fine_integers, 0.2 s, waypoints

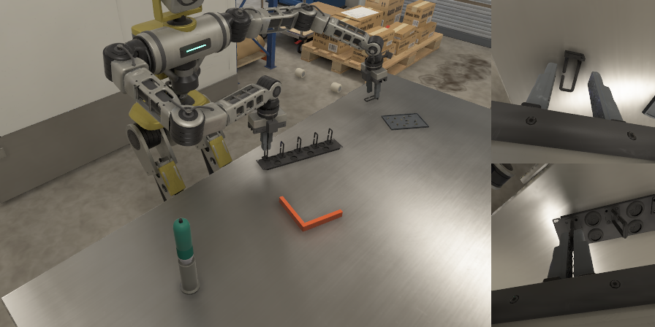R 350 73 827, 0 0 -100, 35 94 0, 4. L 366 694 796, 8 19 -98, 92 -39 0, 40. Base. Camera 1066 -709 1590, -56 54 -62, 69 72 0
34969,7323,82677,-5546,-30911,53,417,36589,69373,79552,-25112,-16671,-2594,4045,0,0,0

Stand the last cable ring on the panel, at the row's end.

34990,7390,82372,-5546,-30913,48,31,36613,69652,78259,-25116,-16654,-2602,4045,0,0,0
